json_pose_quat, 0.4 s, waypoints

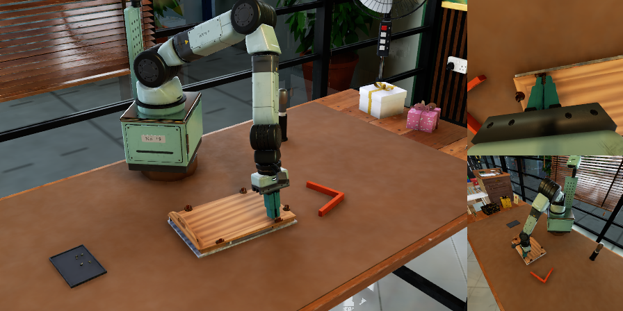R 386 -313 47, 11 -14 -98, -78 -62 0, 6. Camera 485 -1601 875, -14 88 -45, 99 15 -2
{"arm": {"position": [0.386, -0.313, 0.047], "rotation": [0.038, 0.896, -0.434, 0.081], "gripper": 0.006}}

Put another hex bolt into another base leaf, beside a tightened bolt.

{"arm": {"position": [0.388, -0.314, 0.043], "rotation": [0.037, 0.897, -0.434, 0.077], "gripper": 0.003}}
